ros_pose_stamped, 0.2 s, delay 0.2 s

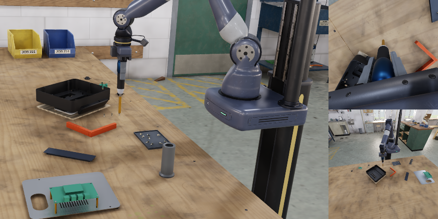R 453 -252 170, 0 0 -100, 9 100 0, 34. Base. Camera 1024 1420 664, -39 -86 -33, -92 39 8
pose: {position: {x: 0.4526, y: -0.2520, z: 0.1702}, orientation: {x: -0.046, y: -0.999, z: -0.001, w: 0.001}}
gripper: {position: 0.0341}
base: {forward: 0.0000, left: 0.0000, turn_left: 0.000}

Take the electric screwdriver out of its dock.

pose: {position: {x: 0.4518, y: -0.2516, z: 0.1697}, orientation: {x: -0.046, y: -0.999, z: -0.001, w: 0.002}}
gripper: {position: 0.0002}
base: {forward: 0.0000, left: 0.0001, turn_left: 0.000}
